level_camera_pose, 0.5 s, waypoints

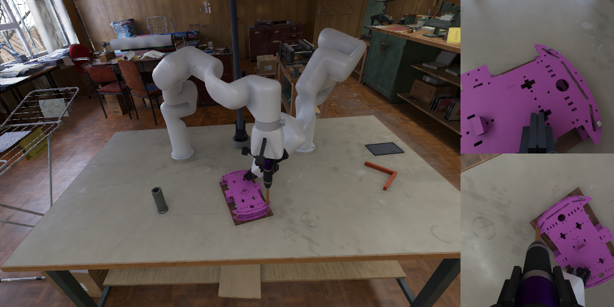R 89 489 646, 1 100 0, -93 1 36, 31. L 31 642 788, -65 74 14, 20 -1 98, 0. Camera 724, -4 55 83, 100 8 0
R522622411501600500407501536031 L508661447435574514520499598000

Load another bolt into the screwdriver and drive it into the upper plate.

R522624411502600499407502536000
